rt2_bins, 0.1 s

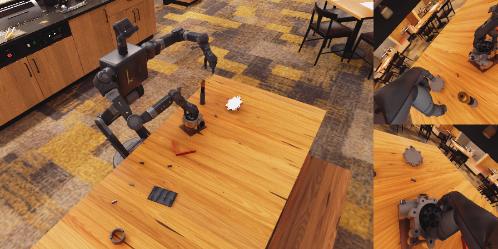R 481 79 123, -4 8 -100, 88 48 0, 36, tips 15 12 124, 15 83 125, 6 43 74, -10 40 66, -21 39 59. L 429 403 303, 0 0 -100, -94 34 0, 45, tips 15 -6 124, 15 -88 125, 6 -44 74, -10 -40 66, -21 -39 60. Base. Camera 1277 -1152 1383, -42 61 -67, 84 55 -2

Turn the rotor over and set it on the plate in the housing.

0 128 128 130 128 128 128 140 128 128 128 128 128 128 128 128 128 128 128 128 128 128 128 128 128 128 128 128 128 136 128 128 128 128 128 128 128 128 128 128 128 128 128 128 128 128 128 128
